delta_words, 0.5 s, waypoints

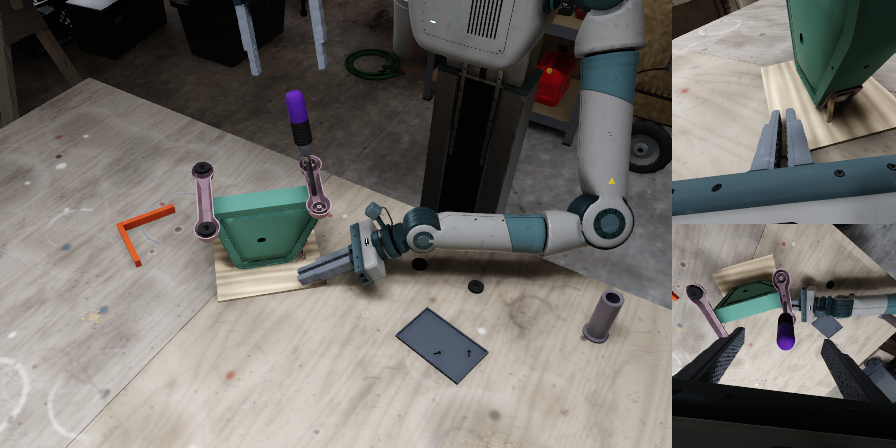R -80 544 950, 14 94 -30, 97 -20 -16, 110. L -60 954 826, -89 46 -6, -6 1 100, 8. Base. Camera 976, 0 70 72, 100 0 0

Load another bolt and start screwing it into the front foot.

R left 6 near 30 tipnear 6 ccw 47 tipleft 7 L right 6 down 32 tipaway 1 tipright 5 open 1
